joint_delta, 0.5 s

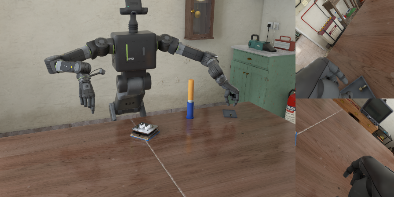R joints 53 71 -51 107 59 -63 35, 500 -367 152, 0 1 -100, 100 2 0, 30, tips 16 16 124, 15 78 125, 6 44 74, -10 40 66, -22 39 59. L joints 52 59 -54 91 33 -87 88, 517 464 75, 0 0 -100, -49 -87 0, 7, tips 15 -31 124, 16 -63 125, 6 -43 74, -10 -40 66, -21 -39 60. Torso joints 276. Base. Camera 1864 -495 671, -90 29 -33, 31 95 -2

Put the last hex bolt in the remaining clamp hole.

R500500500500500500500501t500500500i500500500m500500500r500500499l500500500 L486458493444471506537501t500500500i499500500m500500500r500499499l500500499 B500500500
